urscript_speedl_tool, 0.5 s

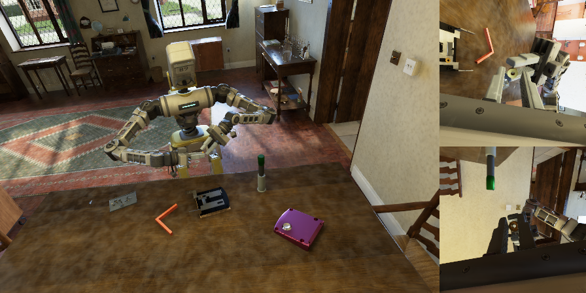R -164 688 941, 87 27 42, -49 27 83, 16. L -142 675 959, -68 46 -57, -54 -84 -3, 26. Base. Camera 987, -6 57 82, 99 11 0

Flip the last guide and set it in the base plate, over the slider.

speedl(in_tool([0.000, 0.000, 0.000, 0.00, 0.00, 0.00]), a=5) # right
rq_move(240) # right
speedl(in_tool([0.001, 0.000, 0.010, 0.00, 0.00, 0.00]), a=5) # left
rq_move(195) # left
set_base([0.000, 0.000, 0.000])
